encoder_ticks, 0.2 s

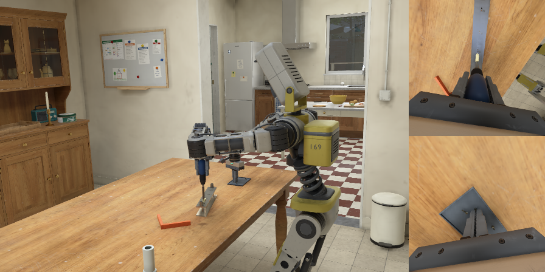R joints 82 43 -119 59 -76 57 -57, 518 -377 775, 0 0 -100, 94 -34 0, 2. L joints 83 26 -84 92 -96 93 -15, 464 81 953, 0 -1 -100, -98 -17 0, 36. Torso joints 423. Base. Camera -454 1612 1481, 50 -85 -19, -87 -50 -4
2980,2542,692,2719,1185,2701,1402,2,2996,2346,1096,3091,960,3106,1876,36,423,0,0,2048

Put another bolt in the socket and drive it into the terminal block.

2977,2540,691,2717,1185,2699,1401,0,2996,2343,1095,3090,960,3108,1877,27,423,0,0,2048
